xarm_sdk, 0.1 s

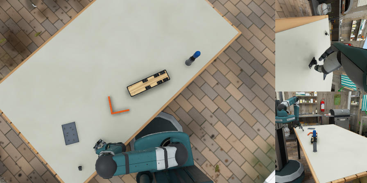R 125 453 31, 52 35 -78, -56 83 0, 10, tips 15 29 124, 15 65 126, 6 44 74. Base. Camera 291 158 1386, 11 -2 -99, -16 -99 1
arm.set_servo_cartesian([125.1, 453.4, 30.5, 179.9, 39.1, -146.2])
arm.set_gripper_position(89)
arm.move_thumb(15.1, 29.2, 124.3)
arm.move_index(15.0, 64.8, 125.6)
arm.move_middle(6.1, 43.7, 74.4)
base.move(0.0, 0.0, 0.0)

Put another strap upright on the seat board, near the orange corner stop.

arm.set_servo_cartesian([125.3, 453.9, 22.1, 180.1, 40.8, -144.8])
arm.set_gripper_position(92)
arm.move_thumb(15.2, 28.6, 124.6)
arm.move_index(15.0, 65.0, 125.4)
arm.move_middle(5.7, 44.0, 74.2)
